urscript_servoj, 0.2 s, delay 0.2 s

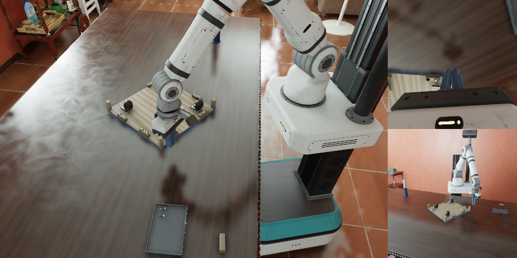R joints -15 37 106 -2 38 -121, 567 132 69, 0 -1 -100, 68 74 -1, 6. Torso joints 455. Base. Camera 612 829 776, -13 -72 -68, -99 17 0
servoj([-0.2607, 0.6403, 1.8472, -0.0277, 0.6577, -2.1188])
rq_move(241)
set_torso([0.455])
set_base([0.000, 0.000, 0.0000])

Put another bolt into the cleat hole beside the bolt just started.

servoj([-0.0502, 0.6580, 1.8187, 0.2473, 0.8483, -2.4236])
rq_move(246)
set_base([0.000, 0.000, -0.0003])
